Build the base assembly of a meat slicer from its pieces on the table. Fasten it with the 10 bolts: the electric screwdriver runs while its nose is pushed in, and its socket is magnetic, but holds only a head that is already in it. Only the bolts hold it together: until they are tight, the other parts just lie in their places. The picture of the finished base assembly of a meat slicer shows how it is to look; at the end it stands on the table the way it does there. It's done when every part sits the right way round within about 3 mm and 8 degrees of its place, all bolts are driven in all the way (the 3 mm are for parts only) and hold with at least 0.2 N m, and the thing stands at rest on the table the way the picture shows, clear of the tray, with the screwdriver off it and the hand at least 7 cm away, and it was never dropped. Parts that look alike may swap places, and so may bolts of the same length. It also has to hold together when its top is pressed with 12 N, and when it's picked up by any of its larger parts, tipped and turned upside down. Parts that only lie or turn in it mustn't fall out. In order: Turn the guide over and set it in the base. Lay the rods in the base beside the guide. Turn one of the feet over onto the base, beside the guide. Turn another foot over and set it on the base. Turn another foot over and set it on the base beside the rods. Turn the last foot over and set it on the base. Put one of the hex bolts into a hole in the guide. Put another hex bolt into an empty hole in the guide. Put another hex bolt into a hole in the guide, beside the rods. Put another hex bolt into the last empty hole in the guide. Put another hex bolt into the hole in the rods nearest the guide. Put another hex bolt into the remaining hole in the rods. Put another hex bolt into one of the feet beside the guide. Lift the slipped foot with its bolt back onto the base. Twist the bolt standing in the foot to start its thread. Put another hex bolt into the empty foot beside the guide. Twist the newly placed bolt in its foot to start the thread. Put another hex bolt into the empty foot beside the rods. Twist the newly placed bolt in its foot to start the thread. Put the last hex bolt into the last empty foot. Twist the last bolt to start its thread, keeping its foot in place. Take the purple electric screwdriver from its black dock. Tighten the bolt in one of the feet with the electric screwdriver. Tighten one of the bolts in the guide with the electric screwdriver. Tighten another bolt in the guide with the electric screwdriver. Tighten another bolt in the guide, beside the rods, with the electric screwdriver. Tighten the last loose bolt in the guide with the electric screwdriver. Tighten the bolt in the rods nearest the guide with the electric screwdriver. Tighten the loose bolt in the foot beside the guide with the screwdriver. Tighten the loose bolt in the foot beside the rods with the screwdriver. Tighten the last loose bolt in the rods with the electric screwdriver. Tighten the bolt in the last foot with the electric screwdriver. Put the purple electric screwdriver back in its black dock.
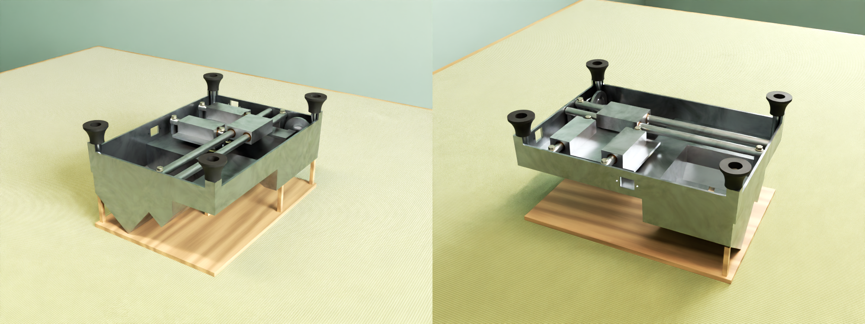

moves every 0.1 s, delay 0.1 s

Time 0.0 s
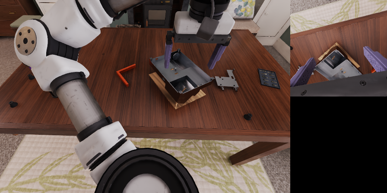C552 R532562325500600500400500503110e450541316 E502552

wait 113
E497499
E479495
E449487
E419480
E402475
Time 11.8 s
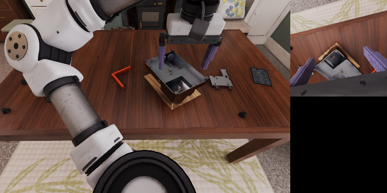C551 R521562328500600500400500491110e441542309 E495551

E406476
E430483
hold
hold
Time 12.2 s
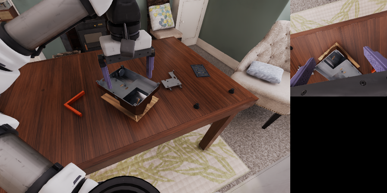C545 R485564327499600500410500456110e417544280 E474545

hold
hold
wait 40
R500501500
hold
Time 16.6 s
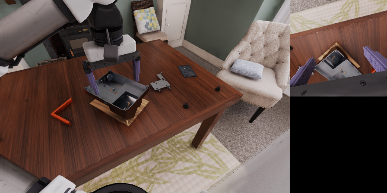C545 R482564326499600500412500453110e416544277 E472545

Re497494499
hold
Re495491500
Re494491500
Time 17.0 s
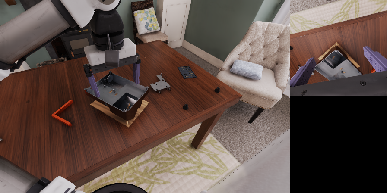C545 R481567326499600500412499453110e415545277 E472545

Re494489500
Re494490500
Re495490500
Re495489499
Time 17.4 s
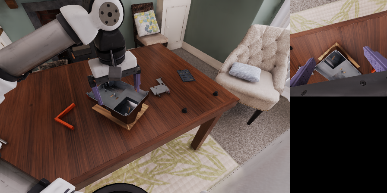C545 R482577326499600500412500453110e412550277 E472545

Re496490499
Re496490499
hold
Re497491499
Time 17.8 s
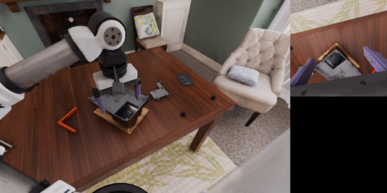C545 R482586326499600500412500453110e411555277 E472545

hold
R500498500e497490500
hold
Re498494501
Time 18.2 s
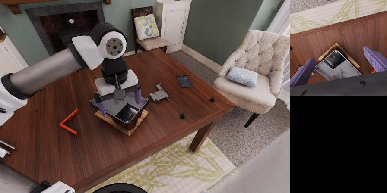C545 R481591326499600500412499453110e410557276 E472545

hold
hold
hold
hold
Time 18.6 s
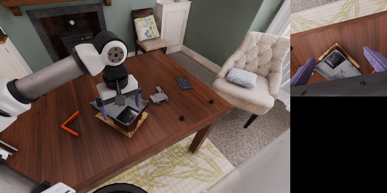C545 R482594326499600500412500453110e410559276 E472545

hold
hold
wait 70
R500501501500498500482
R501502504500495500500e501490498
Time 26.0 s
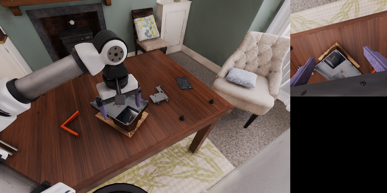C545 R481594327499600500412500452110e410559276 E472545

R503505509500488500500e504477497
R506509515501479501500
R509513520501473501500e509481510
R510515523501469500500e510492517
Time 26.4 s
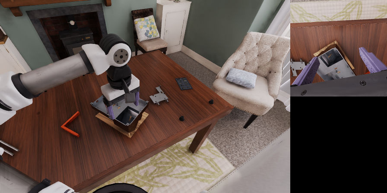C545 R484599333498600500429499430092e413551278 E472545

R509515525502466501500
R510514525502465501500e512494521
R510513524501466501500
R510513524500466501500
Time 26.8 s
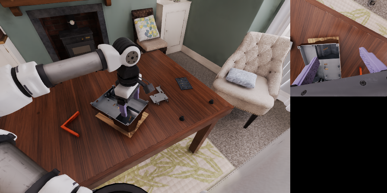C545 R488605345496600500478499402092e418548287 E472545

R510513524501466501500e514498523
R510513524501465501500
R510514524500465501500
R509513524500466501500e517500521
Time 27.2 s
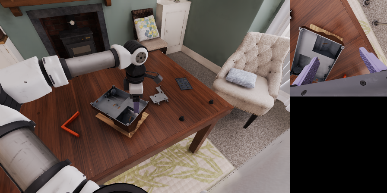C545 R492611354495600498523499403092e425547297 E472545

R509512524500466501500e514510522
R509512524500466501500e512518524
R509513524500466502500
R510514524500466501500
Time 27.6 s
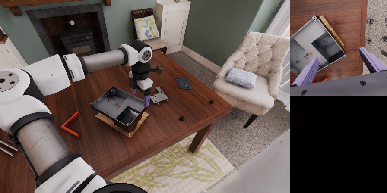C545 R496617366495600494572499431092e431552307 E472545

R510513524500466501500
R511514523499465501500
R512514524499465501500
R512513524499466500500
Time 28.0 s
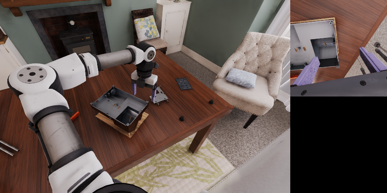C545 R501623376498599490597500476092e439554315 E472545

R512513524500466500500
R511514524500466500500
R511514525499466500500
R512514525499466500500
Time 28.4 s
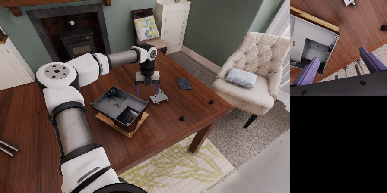C545 R505628385503599489598500520092e447558322 E472545

R513513525499466500500
R512512525500466499500
R511513525500466499500
R510514524499466499500
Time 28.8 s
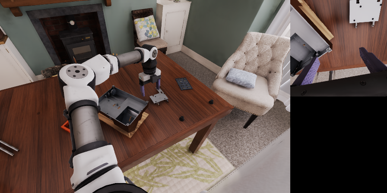C545 R510634396509599490576500565092e455563327 E472545

R511514525499465499500
R511514525500465499500
R512514526500466499500
R510514525500466499500
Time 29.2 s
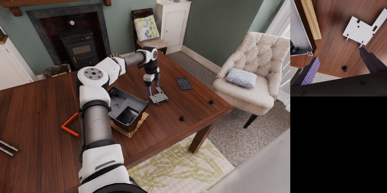C545 R514640406514599495534500594092e464568331 E472545

R510517525500466499500
R510521525501466499500
R509525524501467499500
R508526523501469499500
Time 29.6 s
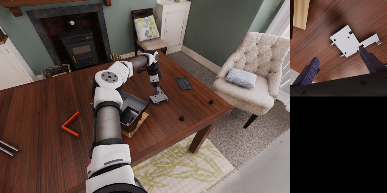C545 R519649417517599503484500599092e473574335 E472545

R507523519501474499500
R506515513501482500500
R503508508500490500500
hold
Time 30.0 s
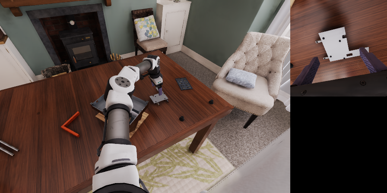C545 R521656423516598508457500590092e480579336 E472545

hold
hold
hold
hold
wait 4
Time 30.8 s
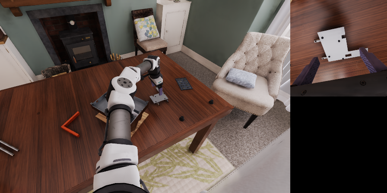C545 R521656423516598508456500590092e481580336 E472545

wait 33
R501502500501500498500
R502505500502500496500
R503512499504500492500
R505518498506501488500
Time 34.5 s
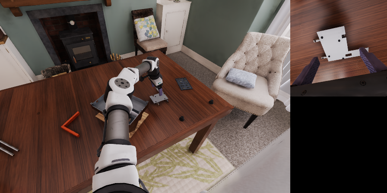C545 R522658423522597511457500590092e476581335 E472545

R505522498507501485500
R506522498507501485500
R507521499506501487500
R507520499505500491500
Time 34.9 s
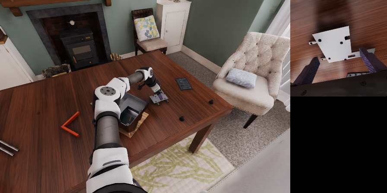C545 R524668422541589519458500591092e466590332 E472545

R508518501503500495500
R508515502
R506511503500500499500
R504507502
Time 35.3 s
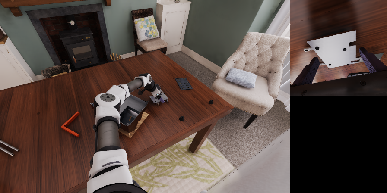C545 R527674422545586521458500591092e467595332 E472545

hold
hold
R500499500500500500472
hold
